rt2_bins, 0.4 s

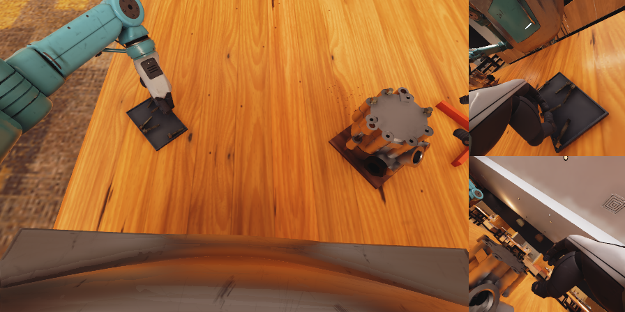R 394 -396 172, 72 27 -64, 60 23 77, 48, tips 15 16 124, 21 78 125, 4 79 125. L 504 209 8, -6 8 -100, 74 68 1, 0, tips 18 -37 106, 19 -53 107, 7 -45 65. Base. Head 3 66. Camera 158 3 503, 40 2 -92, 4 -100 0

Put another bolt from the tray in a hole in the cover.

0 128 128 128 128 128 128 127 128 128 128 128 128 128 128 128 128 122 100 169 108 112 134 255 128 128 128 128 128 128 128 128 128 128 128 128 128 128
